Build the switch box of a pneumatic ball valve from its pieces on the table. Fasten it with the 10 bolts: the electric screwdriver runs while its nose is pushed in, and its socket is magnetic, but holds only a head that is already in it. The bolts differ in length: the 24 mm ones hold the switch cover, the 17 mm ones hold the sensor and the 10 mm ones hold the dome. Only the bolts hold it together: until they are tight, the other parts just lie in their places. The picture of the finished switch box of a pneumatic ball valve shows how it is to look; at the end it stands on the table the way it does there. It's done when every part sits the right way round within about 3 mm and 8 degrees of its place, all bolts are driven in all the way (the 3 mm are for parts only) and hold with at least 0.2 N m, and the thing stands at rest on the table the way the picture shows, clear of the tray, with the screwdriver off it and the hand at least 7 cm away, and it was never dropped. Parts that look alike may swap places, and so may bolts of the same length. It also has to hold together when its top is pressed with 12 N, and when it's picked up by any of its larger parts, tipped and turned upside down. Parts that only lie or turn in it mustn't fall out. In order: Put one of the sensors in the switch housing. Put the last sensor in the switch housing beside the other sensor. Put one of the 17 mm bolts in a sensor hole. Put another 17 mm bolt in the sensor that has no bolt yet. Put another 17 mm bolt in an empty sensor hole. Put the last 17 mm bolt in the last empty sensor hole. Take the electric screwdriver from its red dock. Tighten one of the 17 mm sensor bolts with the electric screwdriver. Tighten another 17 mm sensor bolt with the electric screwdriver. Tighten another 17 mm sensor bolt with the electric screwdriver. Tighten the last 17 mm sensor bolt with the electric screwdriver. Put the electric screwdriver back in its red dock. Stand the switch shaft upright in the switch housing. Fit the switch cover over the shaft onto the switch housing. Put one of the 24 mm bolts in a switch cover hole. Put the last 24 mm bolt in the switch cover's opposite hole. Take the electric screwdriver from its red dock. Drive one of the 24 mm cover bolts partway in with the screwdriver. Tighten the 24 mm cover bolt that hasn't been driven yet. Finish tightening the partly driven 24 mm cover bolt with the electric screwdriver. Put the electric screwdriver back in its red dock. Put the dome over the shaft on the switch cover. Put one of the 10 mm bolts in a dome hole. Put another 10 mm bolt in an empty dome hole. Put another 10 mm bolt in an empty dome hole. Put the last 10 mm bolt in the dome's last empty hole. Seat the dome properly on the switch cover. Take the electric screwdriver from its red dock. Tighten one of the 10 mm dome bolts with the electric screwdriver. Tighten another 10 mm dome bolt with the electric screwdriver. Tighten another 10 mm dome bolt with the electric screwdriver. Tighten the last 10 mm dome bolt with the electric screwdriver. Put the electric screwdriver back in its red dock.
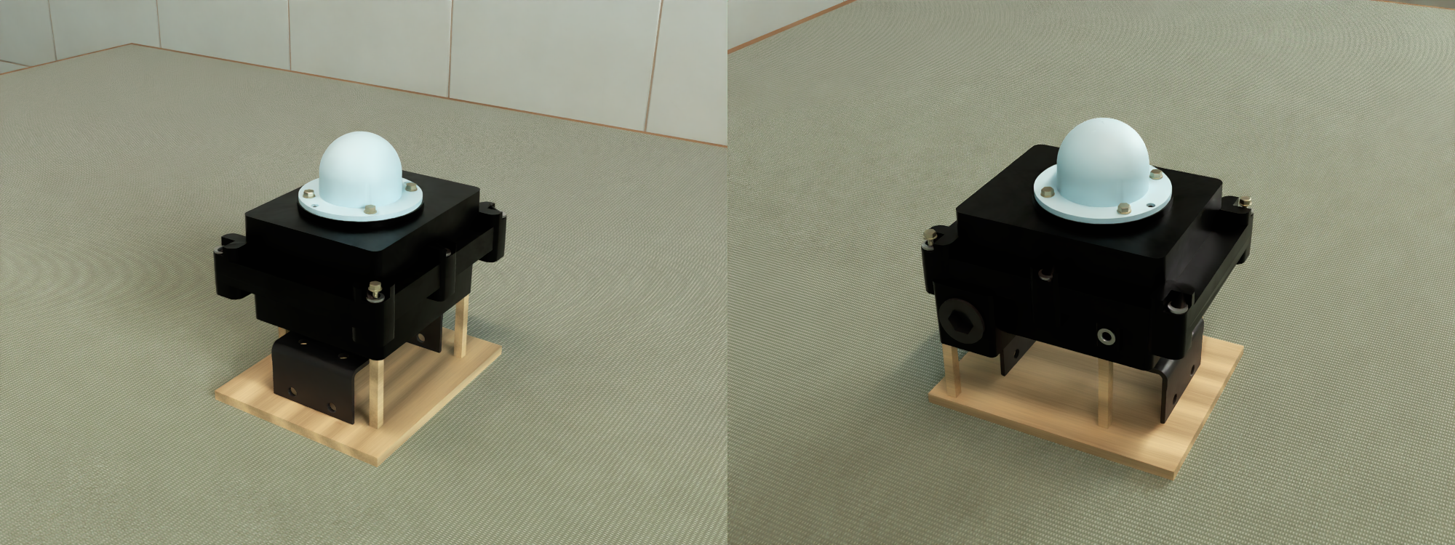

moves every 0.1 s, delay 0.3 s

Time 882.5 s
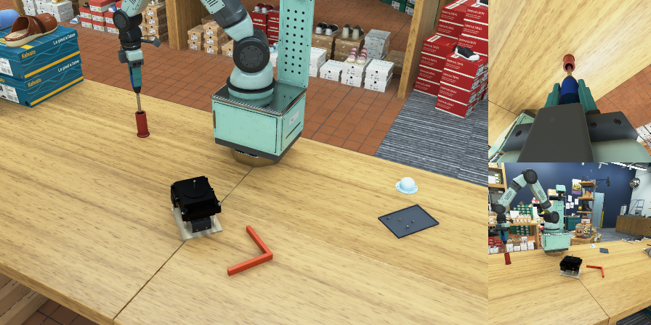C535 R404698648500600500456500590033e451579624

R500523500
R500518501
R500512500
R500508500
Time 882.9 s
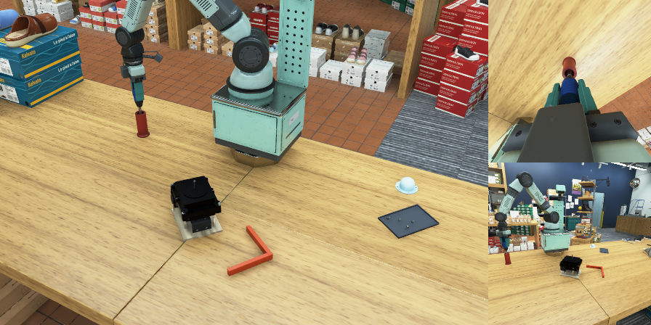C535 R404712648500600500456500590033e443585627

R501507500
R500505500
hold
R501501501
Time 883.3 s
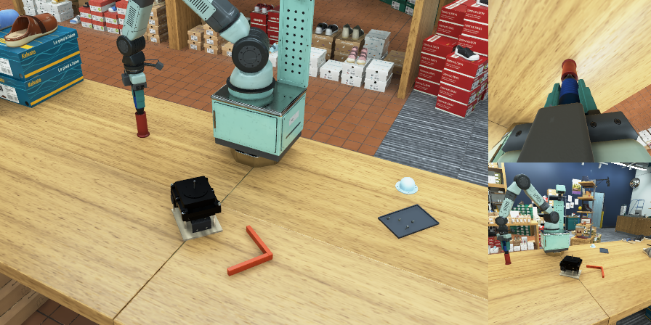C535 R404717648500600500456500590033e441588628

hold
hold
hold
hold
hold
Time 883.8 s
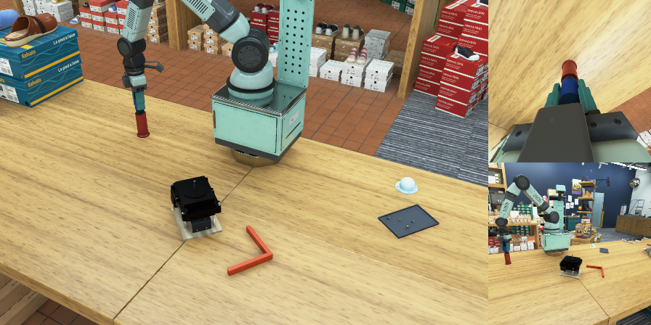C535 R404718648499600500456500590033e440588629

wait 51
R501501501501500499515
hold
hold
hold
R500499500
R500497500
